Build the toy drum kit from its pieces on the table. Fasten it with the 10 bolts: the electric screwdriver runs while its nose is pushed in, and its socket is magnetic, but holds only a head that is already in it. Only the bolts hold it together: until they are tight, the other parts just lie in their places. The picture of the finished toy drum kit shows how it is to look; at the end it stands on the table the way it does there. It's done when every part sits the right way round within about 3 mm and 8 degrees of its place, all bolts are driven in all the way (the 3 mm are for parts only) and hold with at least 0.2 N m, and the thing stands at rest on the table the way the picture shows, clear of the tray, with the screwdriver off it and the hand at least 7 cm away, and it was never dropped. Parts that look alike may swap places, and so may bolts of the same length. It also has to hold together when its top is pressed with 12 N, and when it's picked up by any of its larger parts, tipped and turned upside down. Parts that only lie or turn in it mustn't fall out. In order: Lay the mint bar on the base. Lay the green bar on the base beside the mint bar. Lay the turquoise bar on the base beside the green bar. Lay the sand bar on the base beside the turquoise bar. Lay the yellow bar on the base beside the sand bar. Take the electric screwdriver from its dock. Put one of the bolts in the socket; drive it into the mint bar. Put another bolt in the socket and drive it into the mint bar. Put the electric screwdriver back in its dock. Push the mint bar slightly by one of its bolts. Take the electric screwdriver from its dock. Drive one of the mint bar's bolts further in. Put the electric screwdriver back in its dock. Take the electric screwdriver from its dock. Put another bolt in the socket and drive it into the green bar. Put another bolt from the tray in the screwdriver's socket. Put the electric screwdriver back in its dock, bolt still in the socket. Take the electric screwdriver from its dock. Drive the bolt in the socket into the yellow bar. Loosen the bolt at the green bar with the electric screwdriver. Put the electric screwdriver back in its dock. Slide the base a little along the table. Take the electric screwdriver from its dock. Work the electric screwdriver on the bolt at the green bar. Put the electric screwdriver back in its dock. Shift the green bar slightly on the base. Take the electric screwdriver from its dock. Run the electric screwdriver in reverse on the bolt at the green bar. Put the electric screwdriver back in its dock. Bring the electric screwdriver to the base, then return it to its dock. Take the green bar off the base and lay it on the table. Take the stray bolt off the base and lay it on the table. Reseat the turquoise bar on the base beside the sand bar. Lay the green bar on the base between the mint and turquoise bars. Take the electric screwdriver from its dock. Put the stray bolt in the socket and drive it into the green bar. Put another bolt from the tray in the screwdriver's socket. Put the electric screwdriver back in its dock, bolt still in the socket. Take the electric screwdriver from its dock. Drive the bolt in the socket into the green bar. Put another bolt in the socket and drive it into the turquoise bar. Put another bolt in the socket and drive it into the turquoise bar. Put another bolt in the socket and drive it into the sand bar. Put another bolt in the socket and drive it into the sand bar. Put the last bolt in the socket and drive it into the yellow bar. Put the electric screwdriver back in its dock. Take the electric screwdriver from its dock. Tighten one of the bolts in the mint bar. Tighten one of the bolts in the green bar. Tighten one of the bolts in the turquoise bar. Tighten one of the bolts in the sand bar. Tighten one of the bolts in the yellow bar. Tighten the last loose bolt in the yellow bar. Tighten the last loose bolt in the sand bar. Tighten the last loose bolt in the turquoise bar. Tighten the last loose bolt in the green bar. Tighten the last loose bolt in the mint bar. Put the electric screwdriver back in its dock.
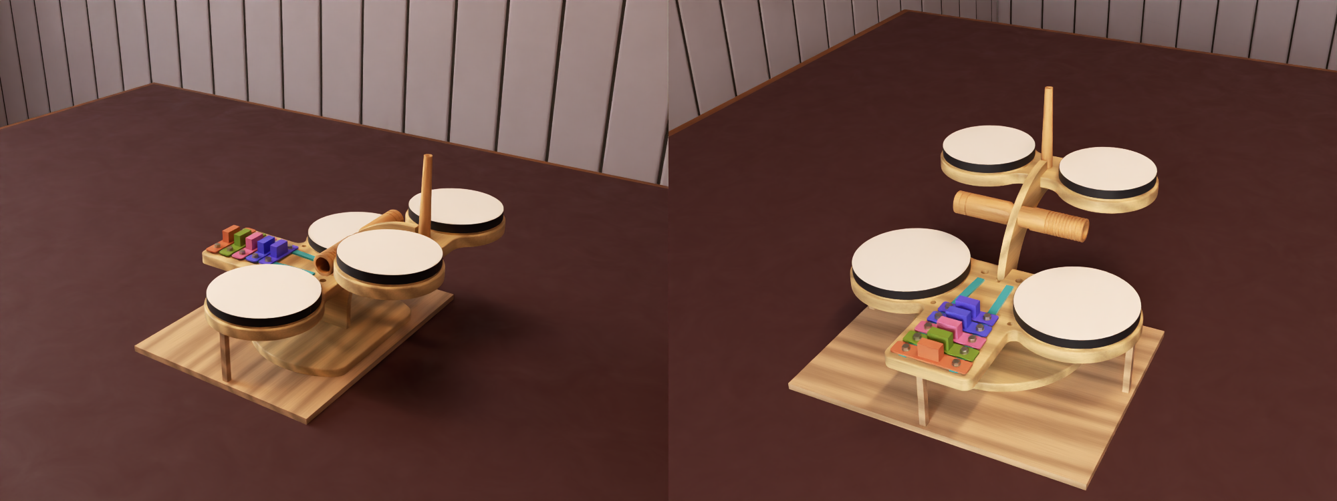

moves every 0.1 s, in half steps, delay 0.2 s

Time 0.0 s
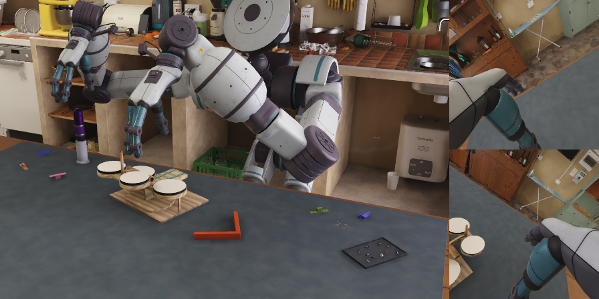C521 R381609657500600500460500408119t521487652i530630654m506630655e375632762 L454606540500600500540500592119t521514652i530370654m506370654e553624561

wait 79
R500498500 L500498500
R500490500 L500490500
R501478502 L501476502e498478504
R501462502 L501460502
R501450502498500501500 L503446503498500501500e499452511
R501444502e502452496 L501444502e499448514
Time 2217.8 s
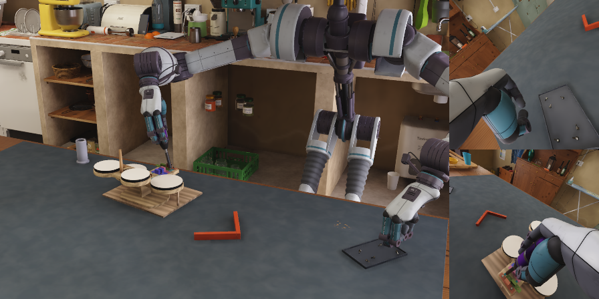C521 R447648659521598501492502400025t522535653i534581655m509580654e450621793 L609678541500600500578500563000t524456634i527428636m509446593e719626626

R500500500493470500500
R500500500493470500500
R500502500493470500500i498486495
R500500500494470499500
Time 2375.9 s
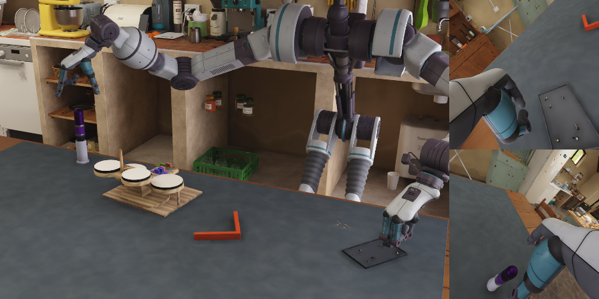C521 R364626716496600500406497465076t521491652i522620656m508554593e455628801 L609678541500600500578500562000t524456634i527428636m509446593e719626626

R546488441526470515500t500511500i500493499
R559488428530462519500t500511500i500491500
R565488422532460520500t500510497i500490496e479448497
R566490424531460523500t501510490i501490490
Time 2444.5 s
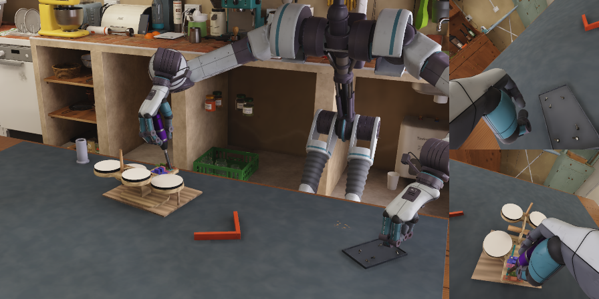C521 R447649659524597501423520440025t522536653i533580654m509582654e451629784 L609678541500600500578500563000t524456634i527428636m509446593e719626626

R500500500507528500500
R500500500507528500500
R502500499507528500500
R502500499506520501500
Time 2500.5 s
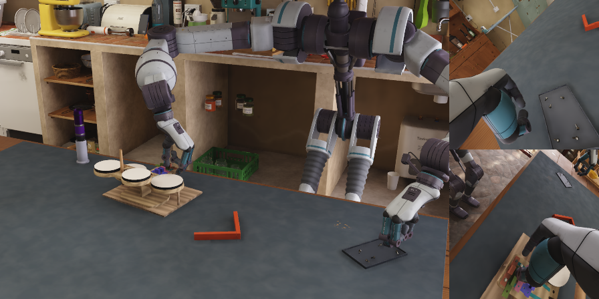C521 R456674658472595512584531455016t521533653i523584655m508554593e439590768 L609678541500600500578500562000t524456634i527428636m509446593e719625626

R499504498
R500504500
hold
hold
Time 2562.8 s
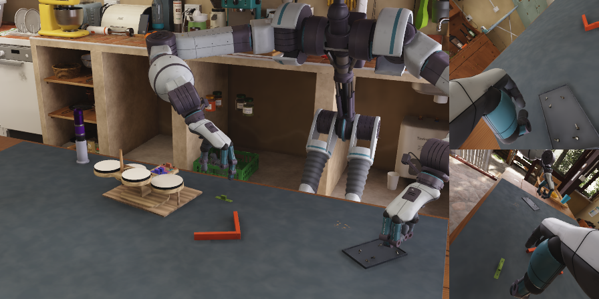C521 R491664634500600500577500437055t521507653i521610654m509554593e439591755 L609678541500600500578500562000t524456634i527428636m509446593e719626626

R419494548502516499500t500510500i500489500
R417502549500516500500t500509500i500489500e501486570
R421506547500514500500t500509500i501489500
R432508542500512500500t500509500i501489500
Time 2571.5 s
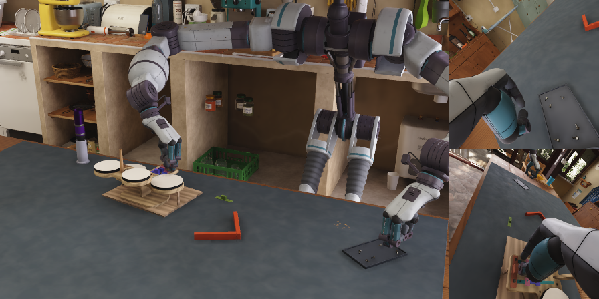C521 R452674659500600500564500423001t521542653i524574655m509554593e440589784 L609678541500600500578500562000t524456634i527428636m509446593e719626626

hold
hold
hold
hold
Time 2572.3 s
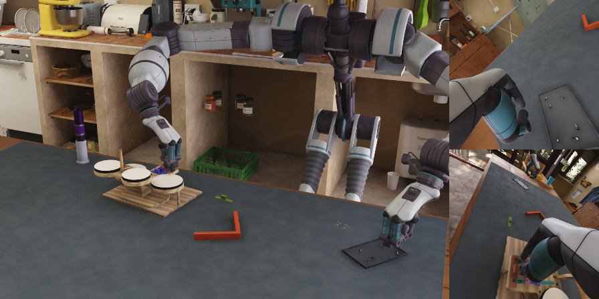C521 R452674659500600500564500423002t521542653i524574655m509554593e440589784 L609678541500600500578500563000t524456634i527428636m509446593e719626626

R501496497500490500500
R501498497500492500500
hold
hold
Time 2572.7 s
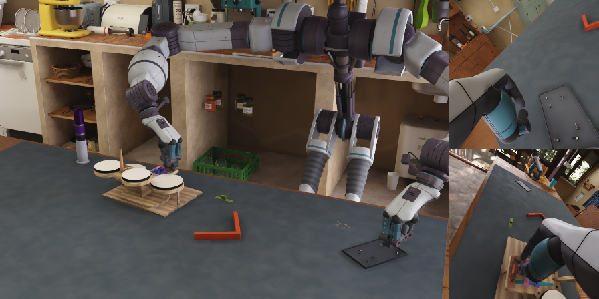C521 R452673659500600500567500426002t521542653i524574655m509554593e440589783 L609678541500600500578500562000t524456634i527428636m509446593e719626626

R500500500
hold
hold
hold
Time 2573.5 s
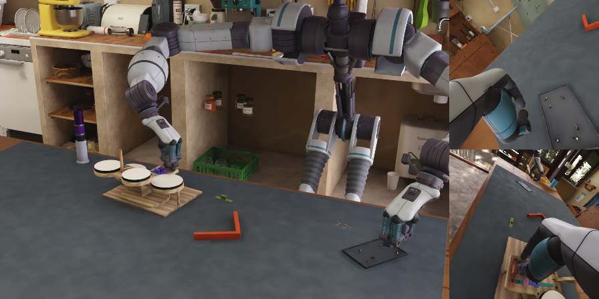C521 R452673659500600500568500426002t521542653i524574655m509554593e440589783 L609678541500600500578500562000t524456634i527428636m509446593e719626626

hold
hold
hold
hold
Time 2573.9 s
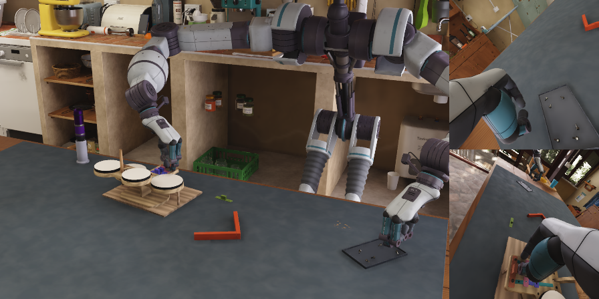C521 R452673659500600500568500426002t521542653i524574655m509554593e440589783 L609678541500600500578500562000t524456634i527428636m509446593e719626626

hold
hold
hold
hold
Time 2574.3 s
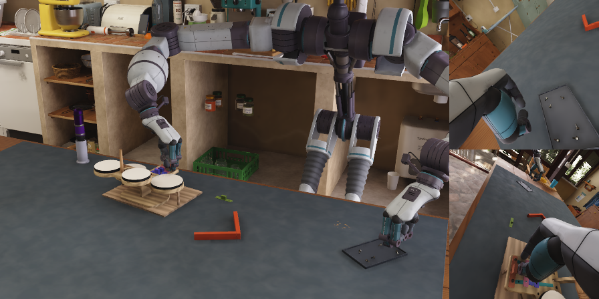C521 R452673659500600500568500426002t521542653i524574655m509554593e440589783 L609678541500600500578500562000t524456634i527428636m509446593e719626626

hold
hold
hold
hold
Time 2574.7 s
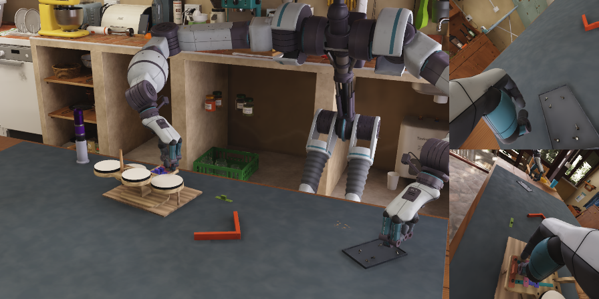C521 R452673659500600500568500426002t521542653i524574655m509554593e440589783 L609678541500600500578500563000t524456634i527428636m509446593e719626626

hold
hold
hold
hold
hold
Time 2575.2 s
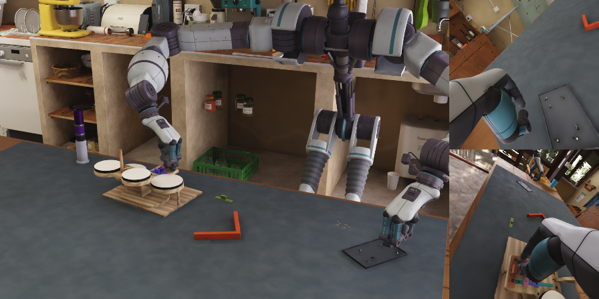C521 R452673659500600500568500426002t521542653i524574655m509554593e440589783 L609678541500600500578500562000t524456634i527428636m509446593e719626626

hold
Rt500501500i500499500
Rt500504499i500498499m500500499
Rt501509498i501493498m500500497
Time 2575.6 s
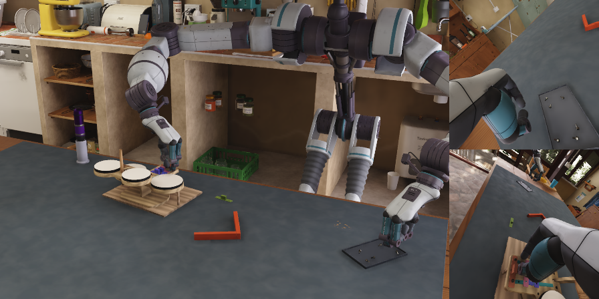C521 R452673659500600500568500426002t521542653i524574655m509554593e440589783 L609678541500600500578500562000t524456634i527428636m509446593e719626626

Rt502516495i503486495m500499496
Rt503521492i504480492m500500496
Rt501515494i502486494m500500496
Rm500500496
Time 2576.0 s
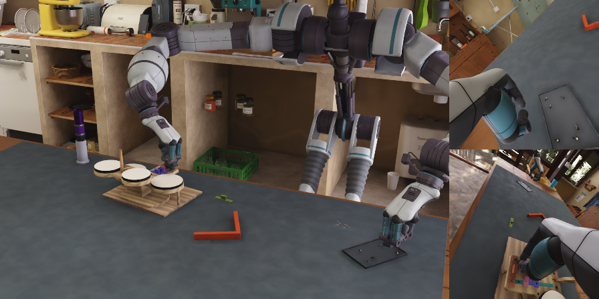C521 R453673659500600500568500426000t522553651i526565652m509554590e440589783 L609678541500600500578500562000t524456634i527428636m509446593e719626626

Rt503512495i501488495m500500496
Rt505514495i503487495m500500496
R500502500i502486494m500500496
R500504500t506515494i503485493m500500497
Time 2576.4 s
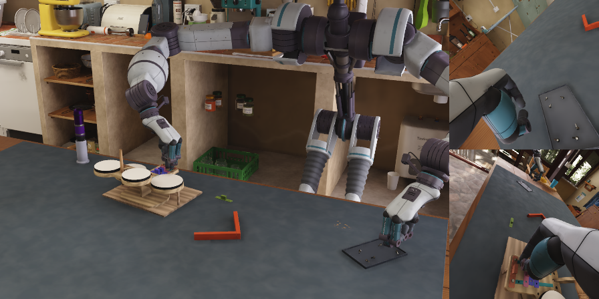C521 R452673659500600500568500426000t518555649i526563651m509554584e440589783 L609678541500600500578500562000t524456634i527428636m509446593e719626626

Rt506516494i502484493m500501497
Rt508515494i503484493
Rt509512495i502487493
R501498502t510510496i501492496m501499500
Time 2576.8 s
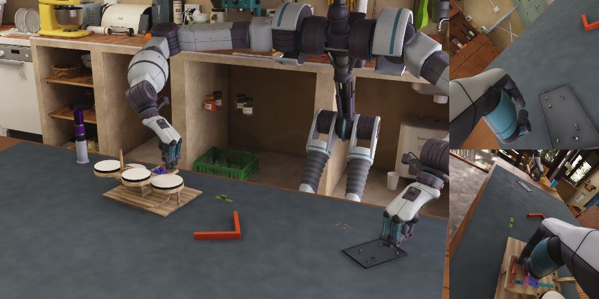C521 R453674659500600500568500426000t514562646i527556649m508556580e440590782 L609678541500600500578500563000t524456634i527428636m509446593e719626626

Rt506506498i499496498
Ri501495498m500500499
hold
Rt507506497i500495497
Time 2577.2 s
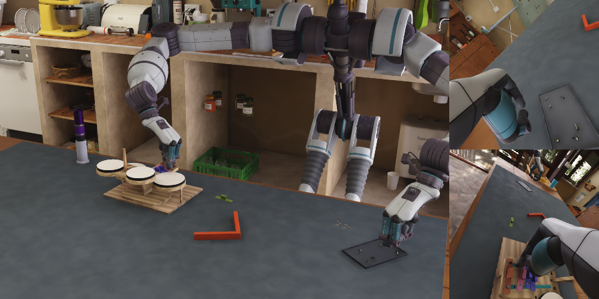C521 R453674659500600500568500426000t517568645i529550646m509556579e440590783 L609678541500600500578500563000t524456634i527428636m509446593e719626626

Rt509507497
Ri501495497
R497500499
Rt508506498
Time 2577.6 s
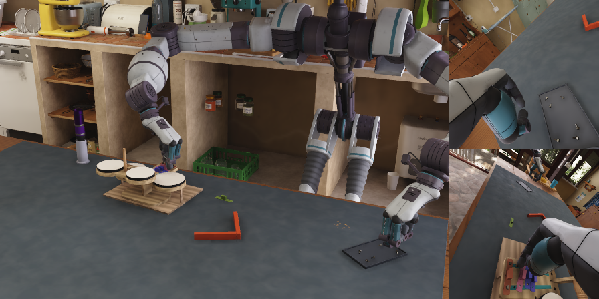C521 R453674659500600500568500426000t516569644i529549646m508556578e440590783 L609678540500600500578500563000t524456634i527428636m509446593e719626626

hold
hold
hold
hold
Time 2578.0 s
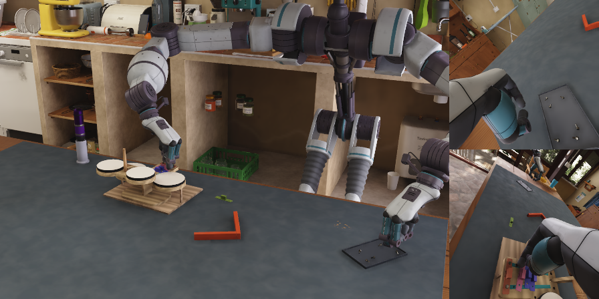C521 R452674658500600500568500426000t515568644i528548646m508556578e440590782 L609678540500600500578500562000t524456634i527428636m509446593e719626626

Ri501496498
hold
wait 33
Rt509507497
Ri501496498
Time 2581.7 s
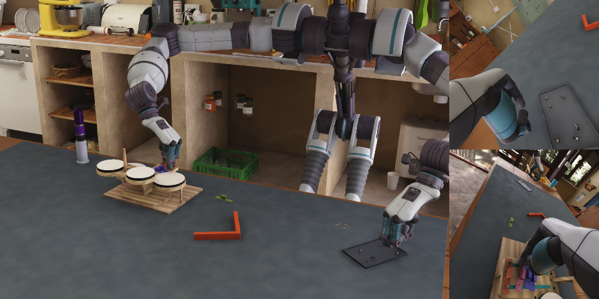C521 R452674659500600500568500426000t515569644i528548646m508557578e440590782 L609678541500600500578500563000t524456634i527428636m509446593e719626626

hold
hold
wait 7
Ri501495497
Rt509506498
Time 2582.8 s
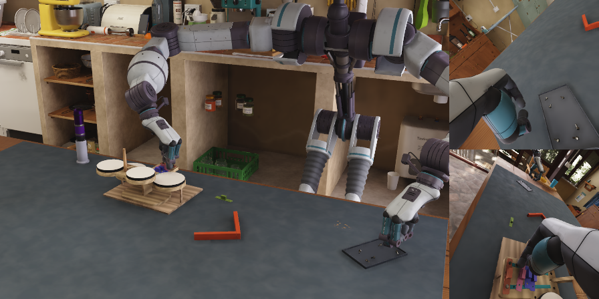C521 R452674659500600500568500426000t515570644i528548646m508557578e440590782 L609678541500600500578500563000t524456634i527428636m509446593e719626626

hold
hold
hold
hold
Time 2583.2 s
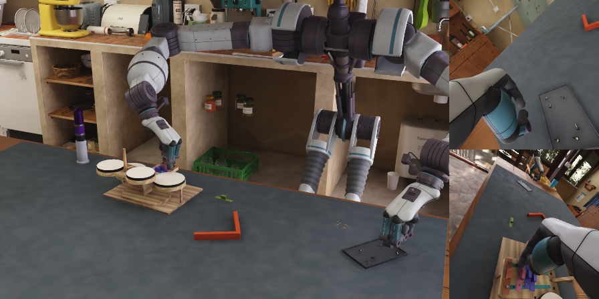C521 R452674658500600500568500426000t515571643i528548646m508557578e440590782 L609678540500600500578500563000t524456634i527428636m509446593e719626626

Rm501499500
hold
hold
hold
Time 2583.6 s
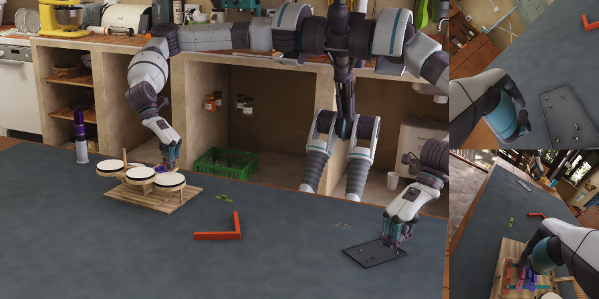C521 R452674658500600500568500426000t515571643i528548646m508557578e440590782 L609678540500600500578500563000t524456634i527428636m509446593e719626626

hold
hold
hold
hold
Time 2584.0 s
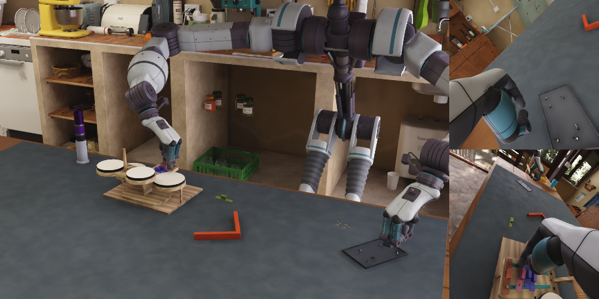C521 R452674658500600500568500426000t515571643i528548646m508557578e440590782 L609678540500600500578500563000t524456634i527428636m509446593e719626626

hold
hold
hold
R499498503
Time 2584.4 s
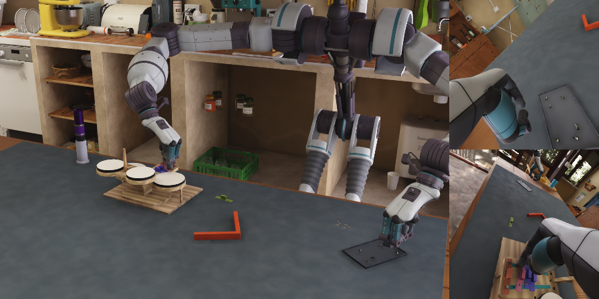C521 R452674658500600500568500426000t515571643i528548646m508557578e440590782 L609678540500600500578500562000t524456634i527428636m509446593e719626626

R499496503
R498494501
R498490501
R499486498
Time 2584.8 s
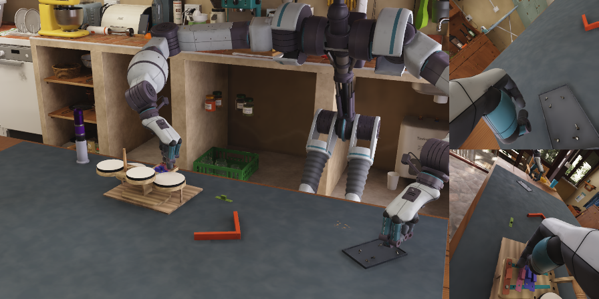C521 R452674659500600500568500426000t516570644i529547645m509556578e440590783 L609678541500600500578500562000t524456634i527428636m509446593e719626626

R497482495
R496480493
R494478490t507503499i500499500m500499501
R494476487t505489504i498512505m500501504
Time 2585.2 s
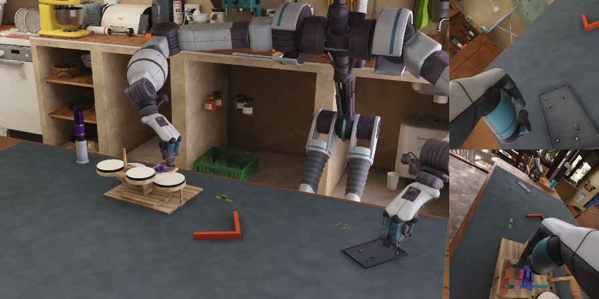C521 R452670658500600500568500426000t516570644i529546645m509556578e440589783 L609678541500600500578500562000t524456634i527428636m509446593e719626626

R494478487t506475508i497523508m500497509
R495486492t502468509i496532509m500498512
R497492495t507473507i496529508
Rt508476506i496527507m500501506
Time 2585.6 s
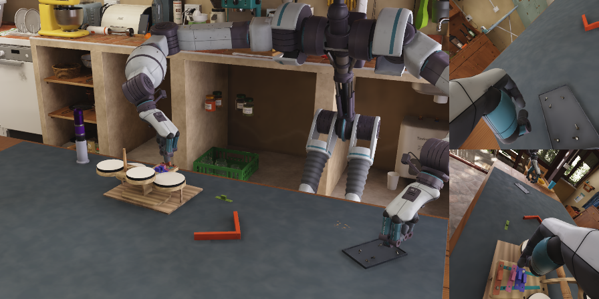C521 R450666656500600500568500426000t513559647i528554647m509554587e440589781 L609678541500600500578500563000t524456634i527428636m509446593e719626626

Ri497510502
Rt501496501
Ri499501500
hold
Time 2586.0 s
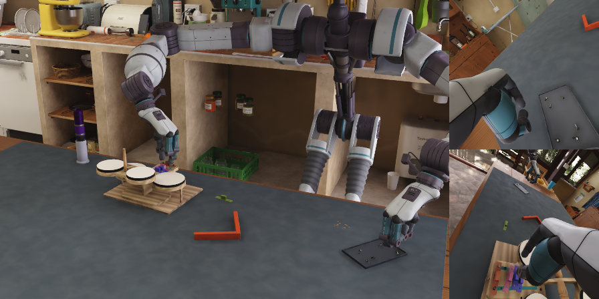C521 R450665655500600500568500426011t521536653i523581655m509554592e440589781 L609678541500600500578500562000t524456634i527428636m509446593e719626626

hold
hold
hold
hold
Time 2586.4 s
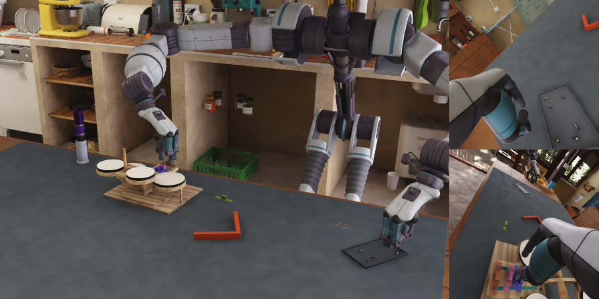C521 R450665656500600500568500426013t521535653i523581655m509555593e440589781 L609678541500600500578500562000t524456634i527428636m509446593e719626626

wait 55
R500496500
R500492500
R500486500
R500484500
R499486498
R499490498
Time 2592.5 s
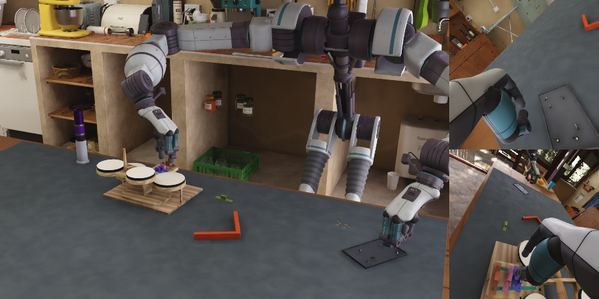C521 R450663656500600500568500426013t521535653i523581655m509555593e440588781 L609678541500600500578500562000t524456634i527428636m509446593e719626626

hold
hold
hold
hold
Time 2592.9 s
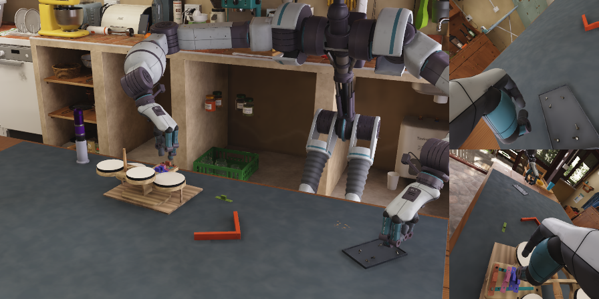C521 R450661655500600500568500426013t521535653i523581655m509555593e440588781 L609678541500600500578500563000t524456634i527428636m509446593e719626626

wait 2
Rt500497500i500505501m499500503
Rt500484502i499520503m499503521
Rt500470502i506534502m498526548
Rt500460499i506533499m499553554
Rt501471498i507528496m501563537
Rt500481496i507516497m503549512
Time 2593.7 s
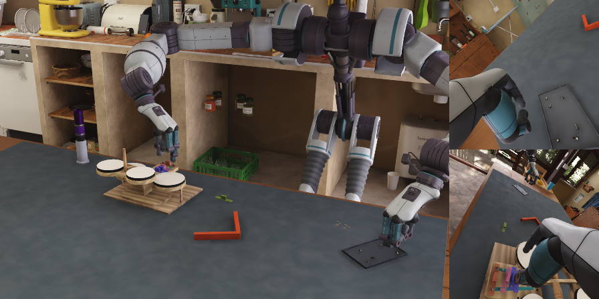C521 R450661655500600500568500426056t521512656i526609658m507568632e440588781 L609678541500600500578500563000t524456634i527428636m509446593e719626626

Rm502526500
hold
hold
Rt500506501i500498500m500497500
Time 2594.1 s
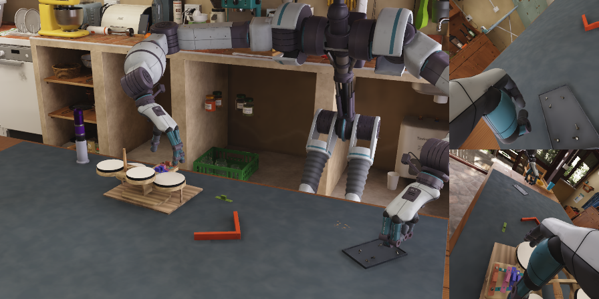C521 R450661655500600500568500426119t521487652i534629654m509628654e440588781 L609678541500600500578500562000t524456634i527428636m509446593e719626626

Rt500510501i500495500m500493500
Rt500512501i500493500m500490500
Rt500511500i500494498m500490500
Rt500510500i500495498m500490500
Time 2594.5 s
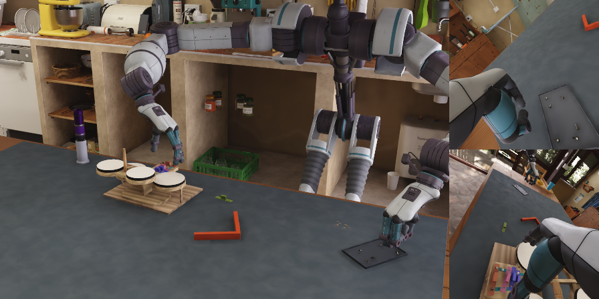C521 R450661655500600500568500426108t521494653i533621656m509624654e440588781 L609678541500600500578500562000t524456634i527428636m509446593e719626626

Rt500510500i500495499m500490500
Rt500511500i500493500m500489500
Rt500511500i500491500m500489500
Rt500511500i500490500m500489500
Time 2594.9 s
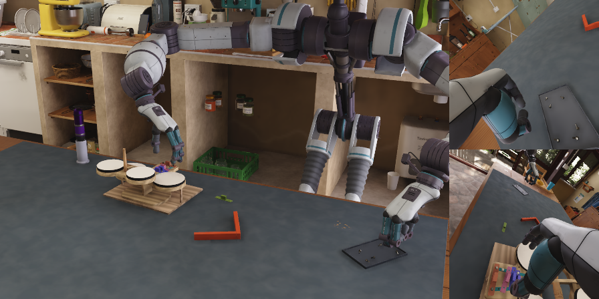C521 R450661655500600500568500426084t521508653i533614655m509611654e440588781 L609678541500600500578500562000t524456634i527428636m509446593e719626626

Rt500510500i500489500m500489500
Rt500509500i500489500m500489500
Rt500508500i500489500m500489500
Rt500508500i500489500m500490500
